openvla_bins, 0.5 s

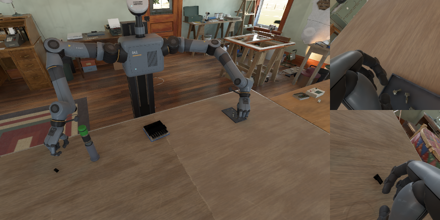R -535 210 840, 2 79 61, -31 58 -75, 10, tips 17 28 107, 26 65 109, 6 44 75, -13 40 67. L 495 47 1084, 1 80 60, 12 -60 79, 5, tips 17 -31 108, 25 -61 109, 6 -44 75, -13 -40 67. Base. Camera 722, -2 -80 -60

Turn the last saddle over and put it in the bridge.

110 167 106 129 182 169 28 128 128 128 128 128 128 128 128 128 128 128 128 128 128 128 128 128 128 12 128 128 128 128 128 128 128 128 128 128 128 128 128 128 128
